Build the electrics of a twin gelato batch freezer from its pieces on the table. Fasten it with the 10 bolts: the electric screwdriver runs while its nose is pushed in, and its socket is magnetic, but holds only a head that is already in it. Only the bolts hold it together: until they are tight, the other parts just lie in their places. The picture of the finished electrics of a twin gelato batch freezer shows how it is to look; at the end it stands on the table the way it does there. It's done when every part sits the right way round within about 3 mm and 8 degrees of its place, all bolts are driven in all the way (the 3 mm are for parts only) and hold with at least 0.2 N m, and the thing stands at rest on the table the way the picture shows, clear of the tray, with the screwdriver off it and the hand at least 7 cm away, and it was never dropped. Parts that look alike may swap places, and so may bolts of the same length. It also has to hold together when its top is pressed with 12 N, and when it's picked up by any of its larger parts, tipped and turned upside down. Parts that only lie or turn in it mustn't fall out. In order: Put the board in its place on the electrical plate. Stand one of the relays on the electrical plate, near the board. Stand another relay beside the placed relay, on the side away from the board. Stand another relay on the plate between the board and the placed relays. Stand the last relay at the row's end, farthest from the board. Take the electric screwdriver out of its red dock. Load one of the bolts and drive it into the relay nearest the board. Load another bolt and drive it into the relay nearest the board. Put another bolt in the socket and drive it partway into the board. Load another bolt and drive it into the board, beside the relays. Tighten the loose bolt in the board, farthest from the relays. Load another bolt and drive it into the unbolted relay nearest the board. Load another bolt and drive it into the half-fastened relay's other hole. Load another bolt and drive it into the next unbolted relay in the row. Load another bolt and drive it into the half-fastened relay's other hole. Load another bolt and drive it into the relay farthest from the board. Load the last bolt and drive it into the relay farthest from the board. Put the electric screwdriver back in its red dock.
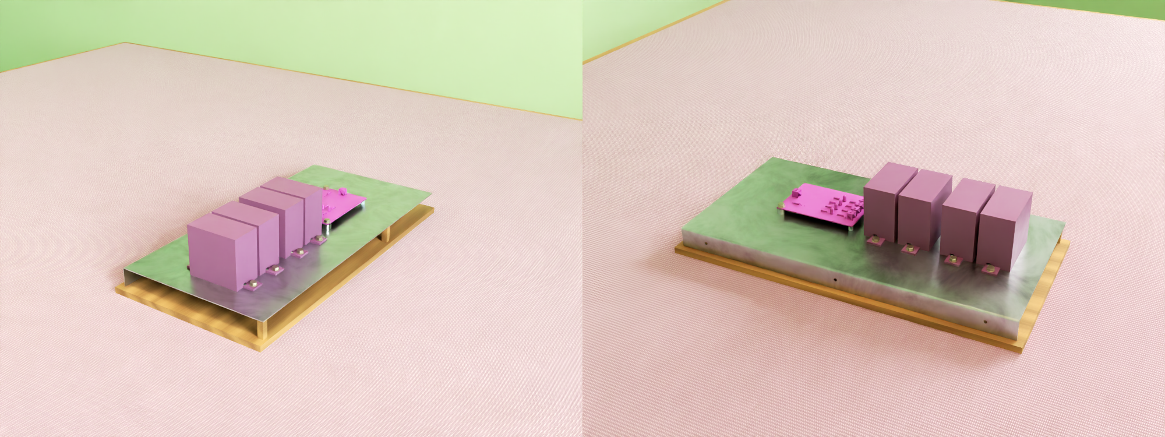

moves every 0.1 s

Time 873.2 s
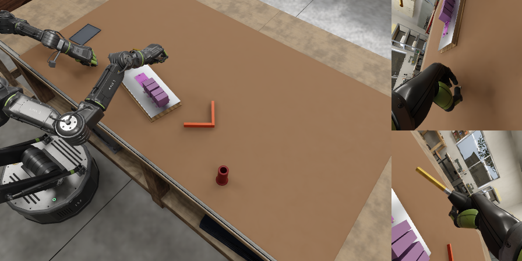C557 R456729478548586517540462583000t535563603i520536570m505535570r491531564l478531561e393705381 L361775521510594533402504518000t518463606i519444608m507456574r490460566l479461559e265733548

Li501505499
Lt500497500i500504499
Lt500497500i500503500
Lt500501500i499500500
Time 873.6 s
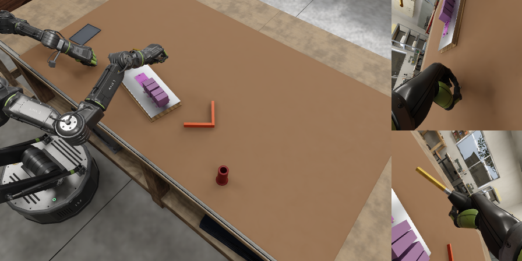C557 R456729478548586517540462583000t535563603i520536570m505535570r491531564l478531561e393705381 L361775521510594533402504518000t518460607i519447608m507456574r490460566l479461559e265733548

Lt500499498i500502498m500500499r500500499
Lt501496497i501504497m500500497r500500497l500500497
Li501505498
Lm500500497r500500497
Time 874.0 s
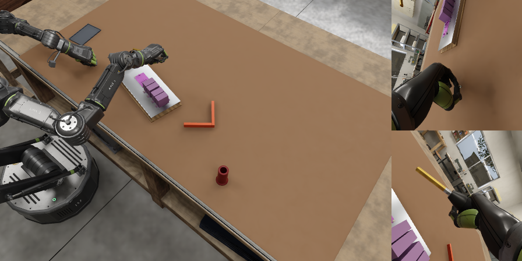C557 R456729478548586517540462583000t535563603i520536570m505535570r491531564l478531561e393705381 L361775521510594533402504518000t518461606i519448608m507456571r490460563l479461557e265733548

Lm500500497r500500497l501500498
Lt500495498m500500497l501499498
Rr499510489 Lm500500497r500500497l500499498
Ri502507486 Lm500500497l500500498
Lm500500497r500499497l500500498
